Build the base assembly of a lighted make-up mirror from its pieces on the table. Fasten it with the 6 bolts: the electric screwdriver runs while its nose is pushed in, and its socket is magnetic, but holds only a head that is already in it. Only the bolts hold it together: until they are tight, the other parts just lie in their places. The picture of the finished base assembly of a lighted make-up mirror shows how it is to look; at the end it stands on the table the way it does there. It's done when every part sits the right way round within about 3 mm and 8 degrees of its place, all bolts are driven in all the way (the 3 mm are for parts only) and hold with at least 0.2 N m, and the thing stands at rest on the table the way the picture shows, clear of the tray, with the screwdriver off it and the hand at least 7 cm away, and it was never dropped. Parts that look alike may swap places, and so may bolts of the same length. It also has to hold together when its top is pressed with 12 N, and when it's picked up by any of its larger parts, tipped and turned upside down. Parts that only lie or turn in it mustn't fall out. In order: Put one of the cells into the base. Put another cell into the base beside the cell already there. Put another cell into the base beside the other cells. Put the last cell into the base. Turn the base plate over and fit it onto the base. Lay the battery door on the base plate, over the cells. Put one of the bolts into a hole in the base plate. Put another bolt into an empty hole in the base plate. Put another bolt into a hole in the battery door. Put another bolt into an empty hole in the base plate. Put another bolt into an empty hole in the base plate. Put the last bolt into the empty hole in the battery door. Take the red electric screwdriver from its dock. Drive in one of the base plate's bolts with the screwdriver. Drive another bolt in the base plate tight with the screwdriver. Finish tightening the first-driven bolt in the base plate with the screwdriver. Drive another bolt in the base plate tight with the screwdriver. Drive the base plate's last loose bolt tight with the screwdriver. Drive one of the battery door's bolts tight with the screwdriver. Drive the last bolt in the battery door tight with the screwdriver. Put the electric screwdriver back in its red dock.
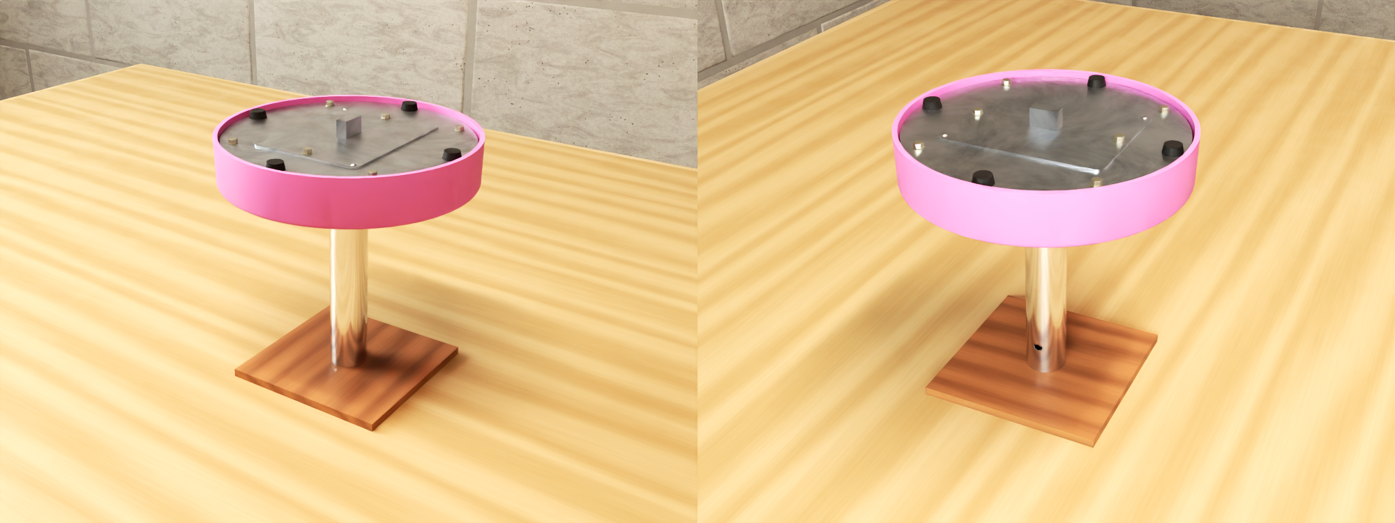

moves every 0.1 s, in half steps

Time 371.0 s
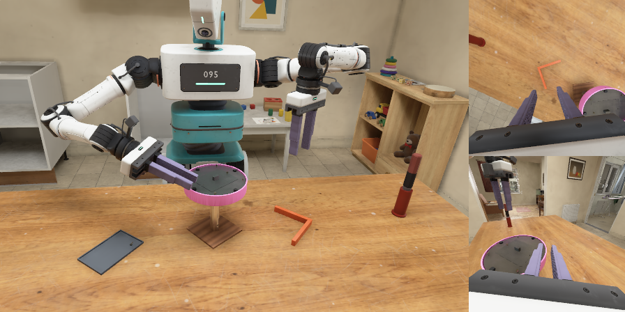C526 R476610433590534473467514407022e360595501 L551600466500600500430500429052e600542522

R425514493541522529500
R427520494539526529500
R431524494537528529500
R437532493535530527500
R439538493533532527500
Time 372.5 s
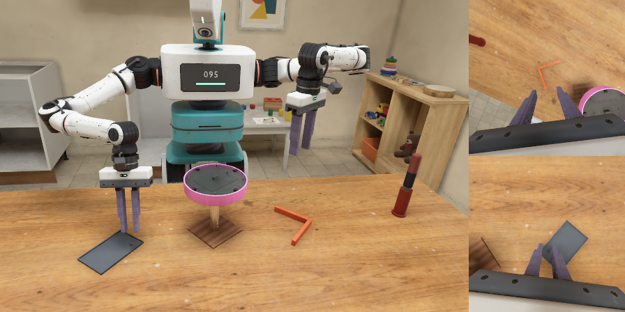C526 R434650429504596472400504499022e369589488 L551600466500600500430500429052e600542522

R492550501501510506500
R496542502
R500526502
hold
hold
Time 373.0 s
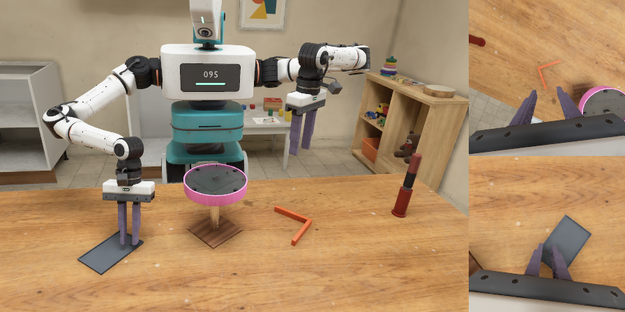C526 R433659429500596473400501504022e370593488 L551600466500600500430500429052e600542522

hold
R500500500
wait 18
R500500500500500502492
hold
R500500500500500500500
hold
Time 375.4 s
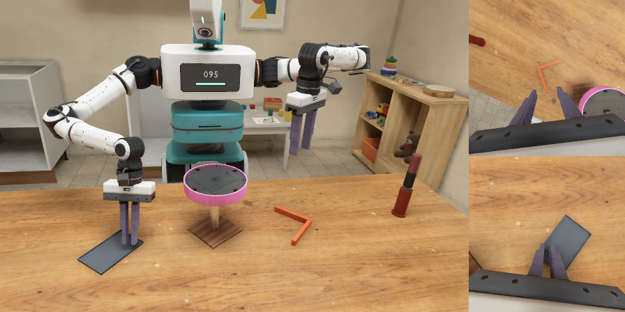C526 R433659429500596473400501504014e370593488 L551600466500600500430500429052e600542522

hold
R500504500500496500500
R500508502500492500500
R498512502500492500500
R500512500
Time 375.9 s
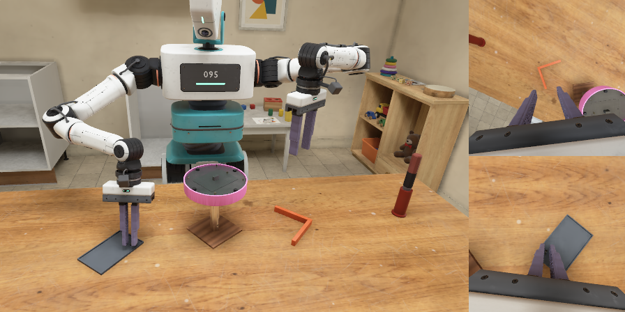C526 R433661429501596473400501499014e370593488 L551600466500600500430500429052e600542522

R500510498500498502500
R500506498
R500502500
R500502500500500500496
hold
R498502500
R498502500500500500506
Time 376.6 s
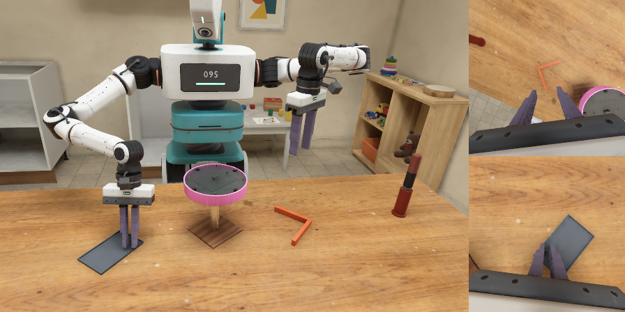C526 R433662429501596473400500498013e370593488 L551600466500600500430500429052e600542522

hold
hold
R498502500
hold
hold
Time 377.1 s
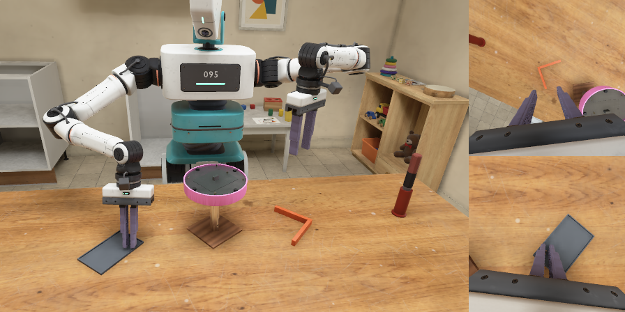C526 R433662429501596473400500498010e370593489 L551600466500600500430500429052e600542522

hold
R500502500
hold
hold
R500502500500500500490
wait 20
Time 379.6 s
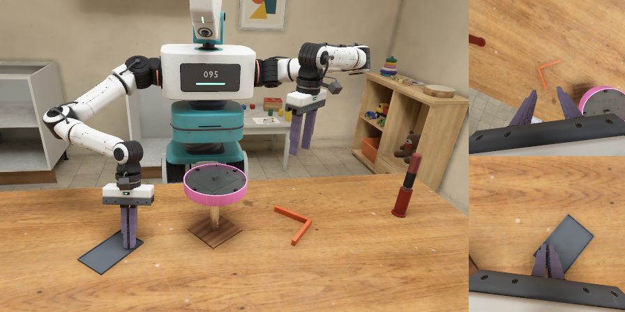C526 R433662429501596473400500498006e370593489 L551600466500600500430500429052e600542522

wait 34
R500500500
R500484500
R502462500500496498500
R512440501501486490500
R523430506503476484500
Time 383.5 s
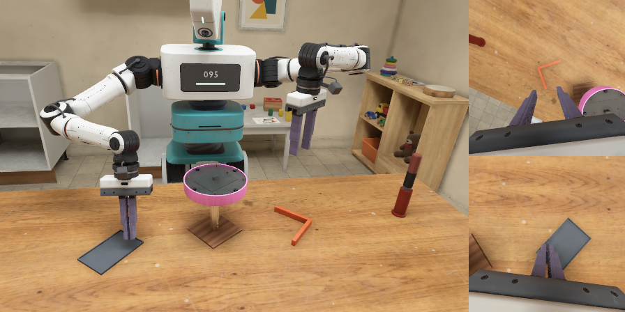C526 R435653430507596473401505491006e368590489 L551600466500600500430500429052e600542522

R533432507502466478500
R537438509500460474500
R537442509498458472500
R537446511496458472500
R537446509491458471500
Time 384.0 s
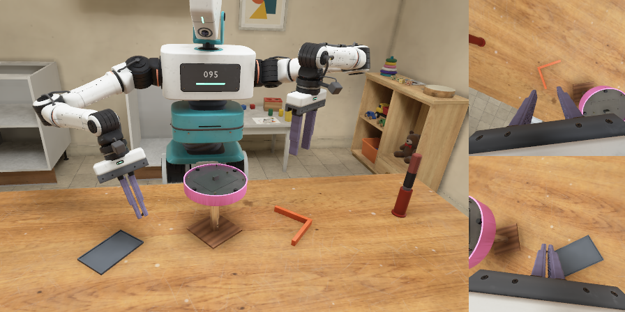C526 R444636433539590480415527455006e362585493 L551600466500600500430500429052e600542522

R537446509489460469500
R537446509487462469500
R537446509483462469500e487494515
R537446511481464470500
R537450511479466468500
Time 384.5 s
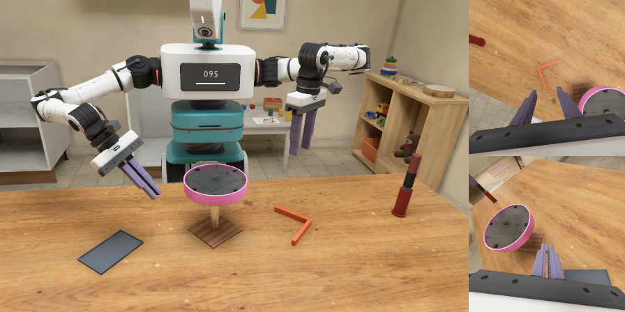C526 R454621435569571487447538424006e358584498 L551600466500600500430500429052e600542522

R541452510477468468500
R541452512475470466500
R543456514473472466500
R543460512471474466500
R545466512469476467500
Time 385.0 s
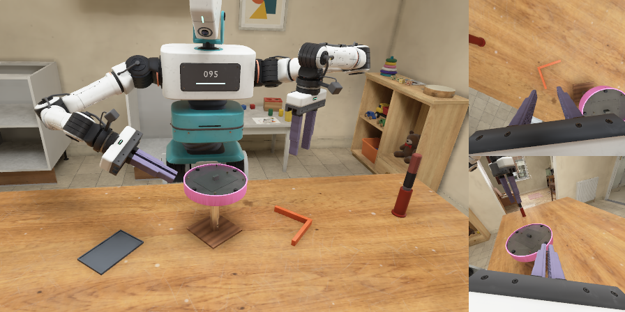C526 R466609439590544494481528406006e358590500 L551600466500600500430500429052e600542522

R549472514469480465500
R554480515469482465500
R554486515467486465500
R554492515467488465500
R550500518469490467500
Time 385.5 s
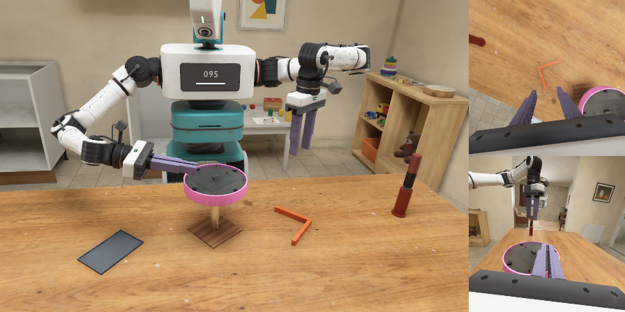C526 R480605443599511500500501400006e367606502 L551600466500600500430500429052e600542522

R537514513476494474500
R523526508484498483500
R510530503
R504528500
R500516500
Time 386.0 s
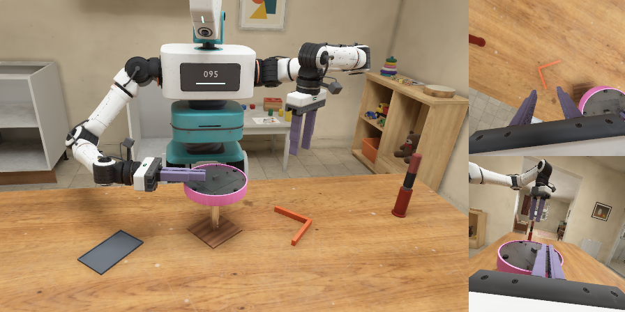C526 R485611444600500501501491400006e375617505 L551600466500600500430500429052e600542522

hold
R500502500
hold
R500500500
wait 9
R498502500
R496504500
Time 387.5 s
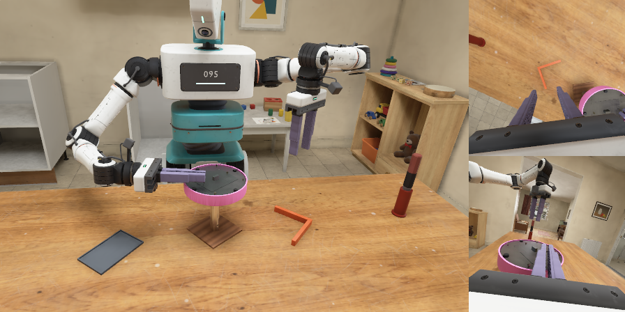C526 R484612444600500501501491400006e375617506 L551600466500600500430500429052e600542522

R496506500
R498506500
R500506502
hold
R500502500
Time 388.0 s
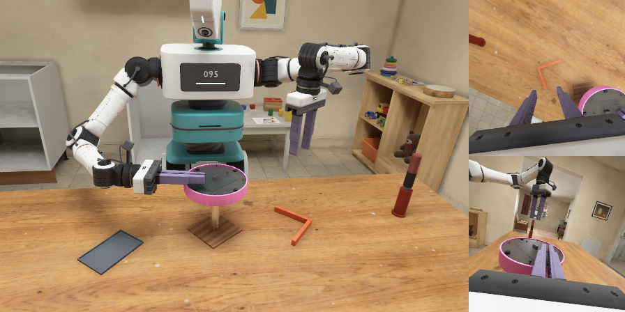C526 R484613445600500501501491400006e375617506 L551600466500600500430500429052e600542522

R500502500
R500504500
hold
R502506500
R502508500
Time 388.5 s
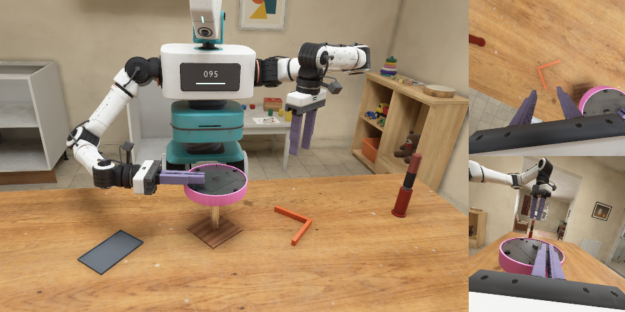C526 R484613445600500501501491400006e375617506 L551600466500600500430500429052e600542522

R500510500
R500504500
R500504500498500500500
hold
hold
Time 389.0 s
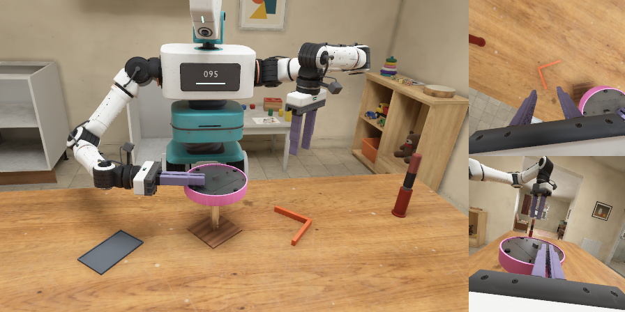C526 R484614445600500501501490400006e375618506 L551600466500600500430500429052e600542522

hold
hold
R500506500
R500508500
R500510500
hold
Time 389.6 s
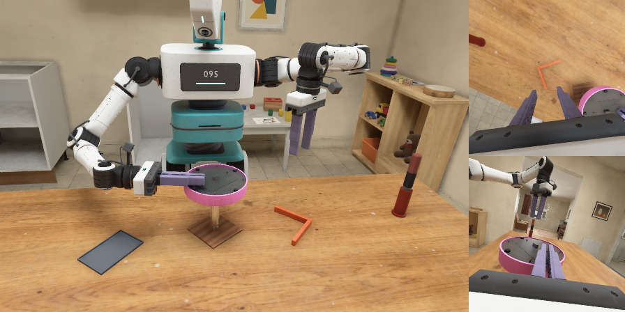C526 R484614445600500501501490400006e375618506 L551600466500600500430500429052e600542522

hold
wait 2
R500510500500500500514
R500510500500500500509
hold
hold
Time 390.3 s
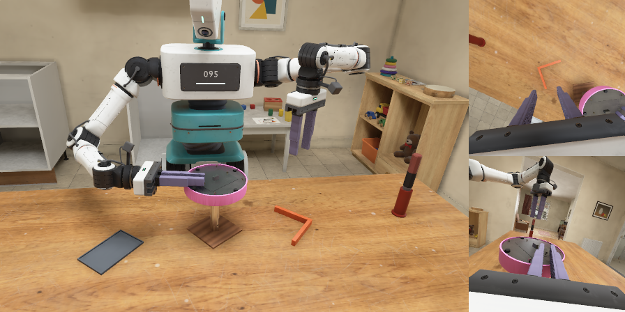C526 R484614444600500502502491400015e375617506 L551600466500600500430500429052e600542522

hold
R500510500
hold
hold
hold
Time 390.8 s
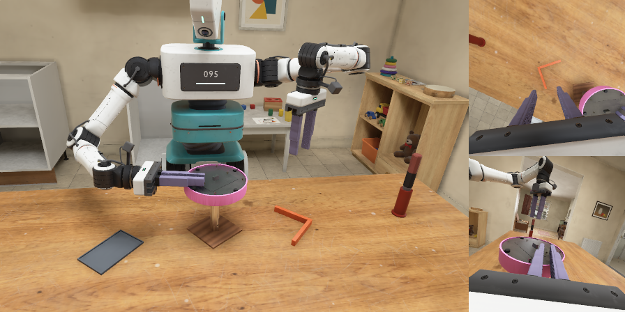C526 R484614444600500501501491400015e375617506 L551600466500600500430500429052e600542522

hold
hold
hold
hold
hold
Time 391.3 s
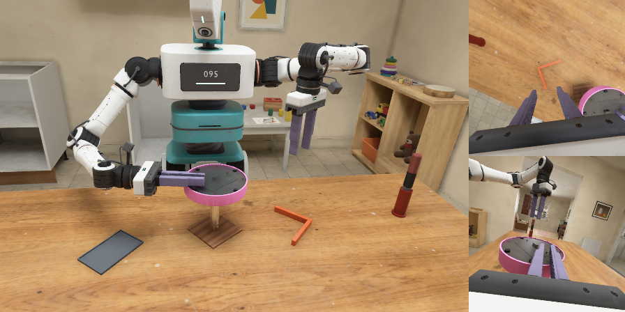C526 R484614444600500501501491400015e375617506 L551600466500600500430500429052e600542522

hold
hold
hold
hold
hold
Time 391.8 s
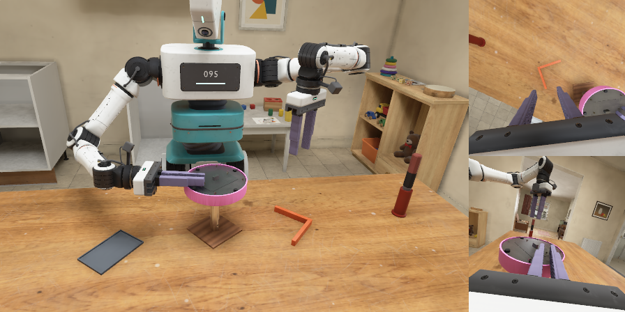C526 R484614444600500501501491400015e375617506 L551600466500600500430500429052e600542522

hold
hold
hold
hold
hold
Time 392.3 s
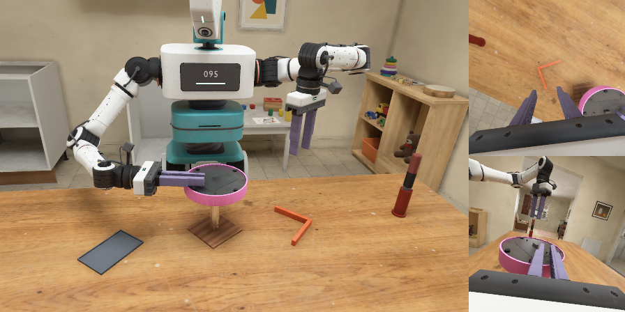C526 R484614444600500501501491400015e375617506 L551600466500600500430500429052e600542522

hold
hold
hold
hold
hold
hold
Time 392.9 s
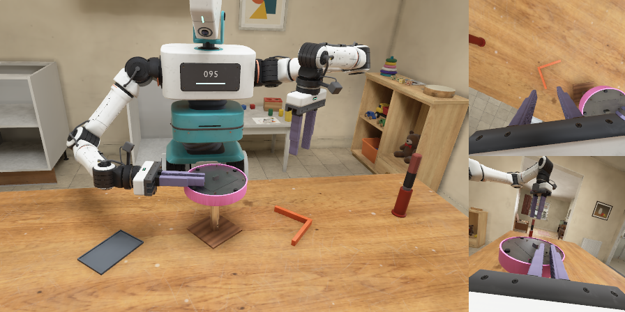C526 R484614444600500501501491400015e375617506 L551600466500600500430500429052e600542522

hold
hold
hold
hold
hold
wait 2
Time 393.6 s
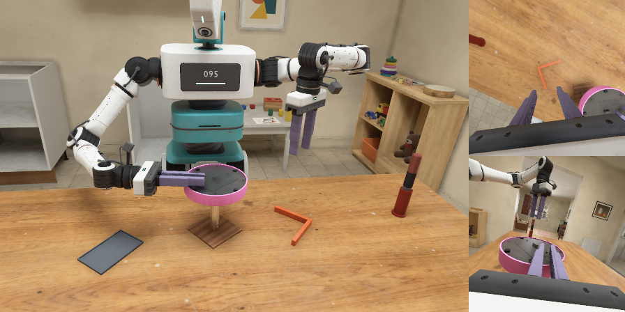C526 R484614444600500501501491400015e375617506 L551600466500600500430500429052e600542522

hold
hold
hold
hold
hold
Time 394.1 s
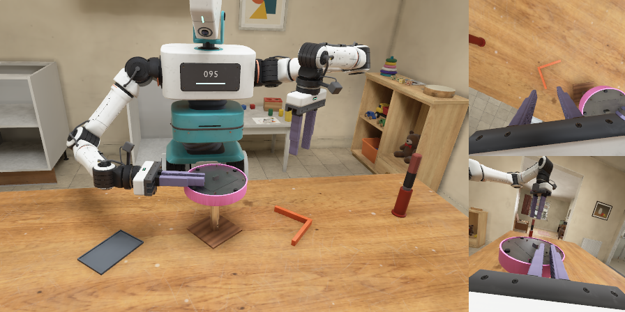C526 R484614444600500501501491400015e375617506 L551600466500600500430500429052e600542522

hold
hold
hold
hold
hold
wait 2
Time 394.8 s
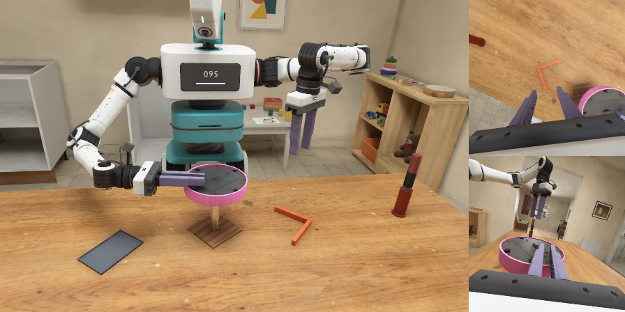C526 R484614444600500501501491400015e375617506 L551600466500600500430500429052e600542522

hold
hold
hold
hold
hold
E513500
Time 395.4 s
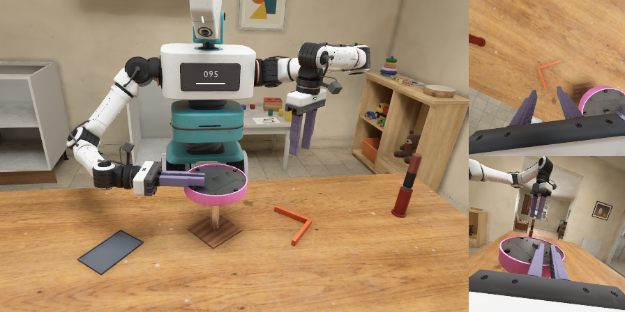C526 R484614444600500501501491400015e375617506 L551600466500600500430500429052e600542522

E541500
E574500
E599500
E608500
E596500
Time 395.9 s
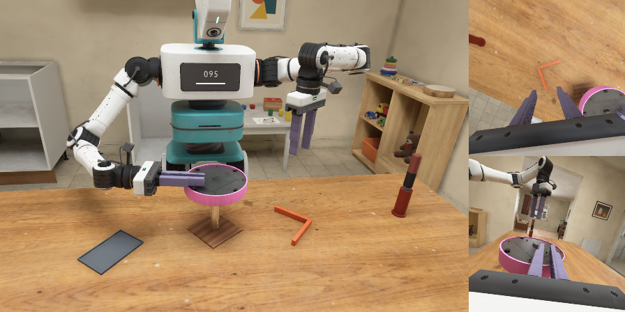C526 R484614444600500501501491400015e375617506 L551600466500600500430500429052e600542522

E566500
hold
hold
hold
hold
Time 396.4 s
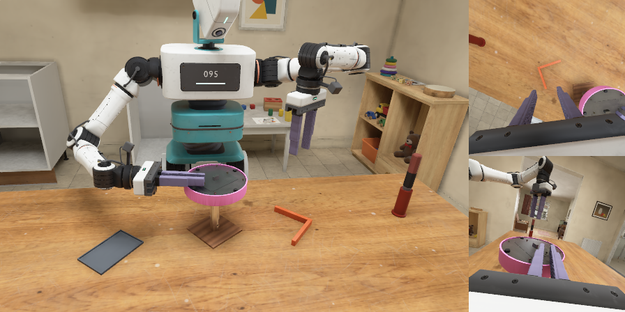C526 R484614444600500501501491400015e375617506 L551600466500600500430500429052e600542522

hold
hold
hold
hold
hold
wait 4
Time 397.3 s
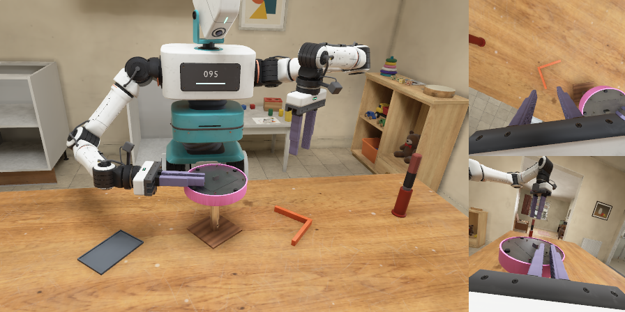C526 R484614444600500501501491400015e375617506 L551600466500600500430500429052e600542522

hold
hold
hold
hold
hold
hold
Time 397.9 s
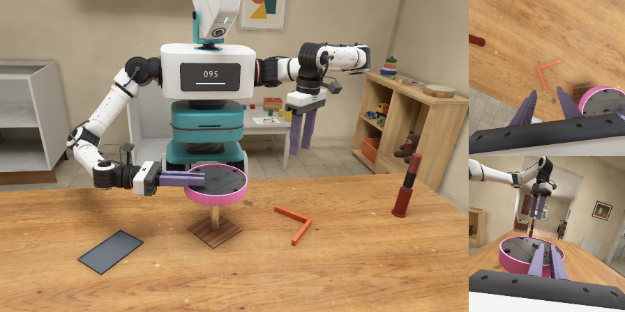C526 R484614444600500501501491400015e375617506 L551600466500600500430500429052e600542522

hold
hold
hold
hold
hold
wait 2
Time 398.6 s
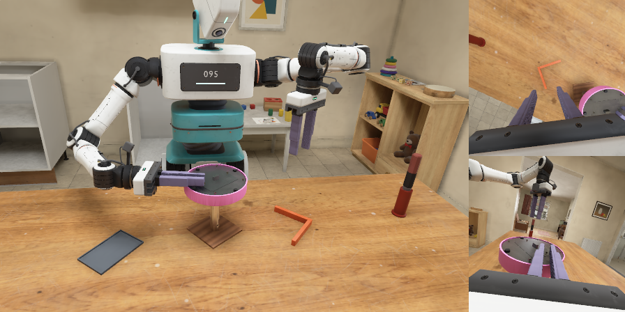C526 R484614444600500501501491400015e375617506 L551600466500600500430500429052e600542522

hold
hold
hold
hold
hold
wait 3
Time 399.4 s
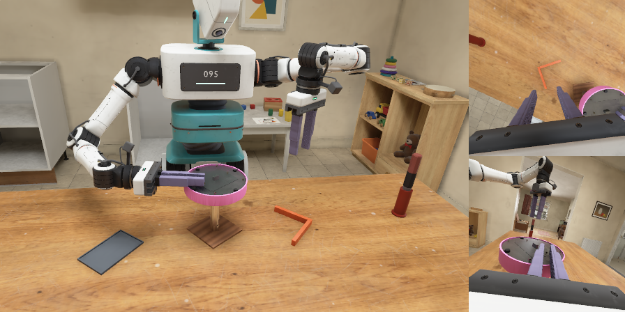C526 R484614444600500501501491400015e375617506 L551600466500600500430500429052e600542522

hold
hold
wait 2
R497502501 L509500501499496502510
R488488500 L527500506496488502500
R472468500 L548500513495480504500
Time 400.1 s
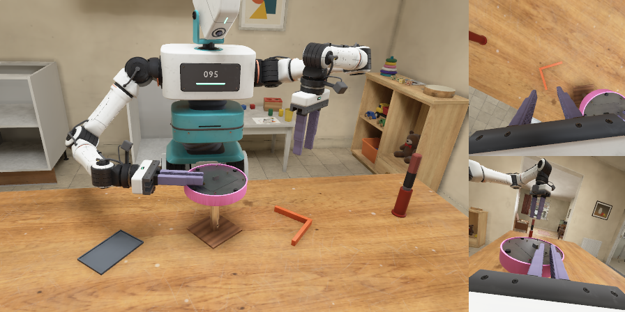C526 R482613444600501501501491400015e374617506 L555600467498600498434498425061e602543524

R455448502 L568500518492472507500
R440444505 L583500520490464510500
R429446508 L591500522490460513500
R422448508 L593500523490460513500
R418450506 L592500525490460513500
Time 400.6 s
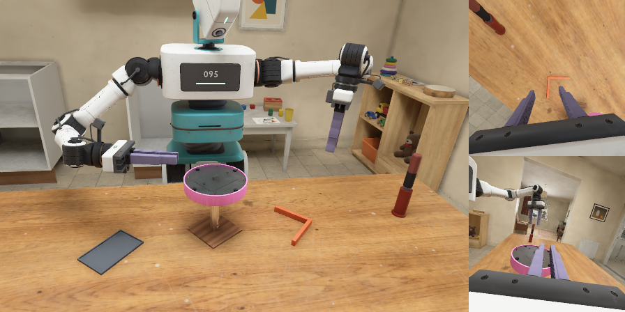C526 R463598446600501501501490400015e363608511 L578599473490599487465484408062e612551546

R421452505 L592498525492460514500
R428454505 L594498524494462515500
R440460505 L595500522494462515500
R456472505e480474511 L594500524496460516500
R473484503 L593498523495460518500
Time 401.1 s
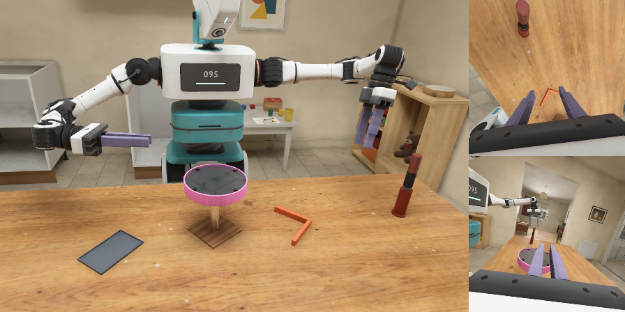C526 R447588447600501501501490400015e354599516 L603599479481595475505476403062e615559565

R488492500 L593498523496462519500
L593500523496464519500
L593500523496464519500
L592500525497462521500
L590500524499462522500
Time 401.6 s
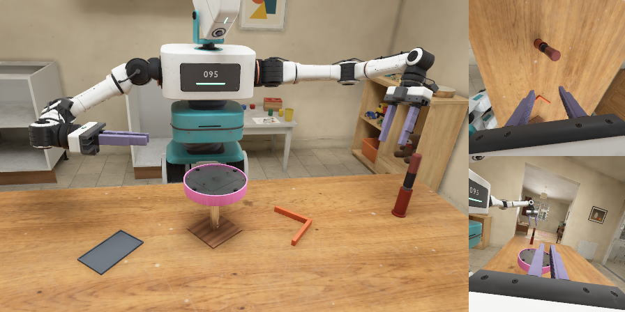C526 R446587447600500501501490400015e353598516 L629598486473589464543478413062e614563573

L593506523498462524500
L591512522499462525500
L585524521501462526500
L573544517500462528500
L555560509501466526500
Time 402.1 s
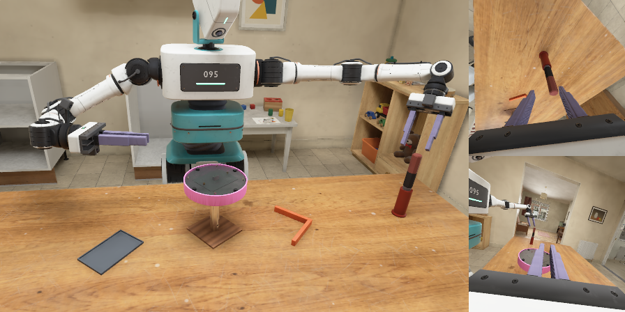C526 R446587447600500501501490400015e353598516 L651606491465581453575493434062e615562567

L528566495501476519500
L506560485501486510500
L496544484501492503500
L494526487
L497512494500500500500
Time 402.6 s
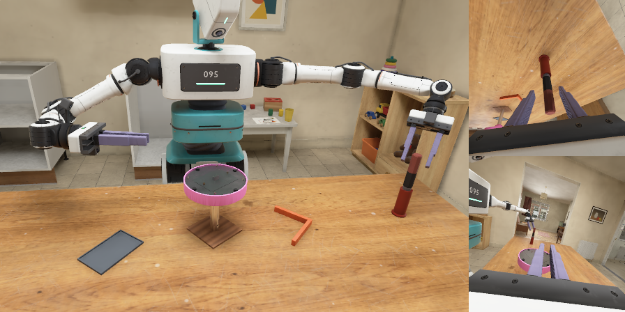C526 R446587447600500501501490400015e353598516 L652618488464579450581500441062e615563564

hold
hold
hold
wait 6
L498502499
L495512493
